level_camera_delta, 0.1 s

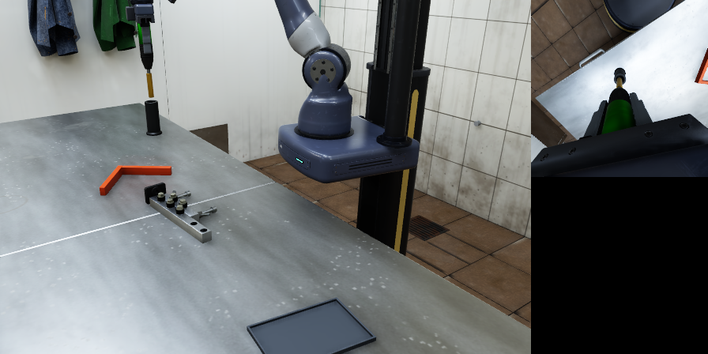R -342 203 1428, 0 100 0, 34 0 -94, 37. Base. Camera 1218, 0 39 92, 100 0 0

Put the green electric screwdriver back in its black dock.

R501510499500500500464 B500500500
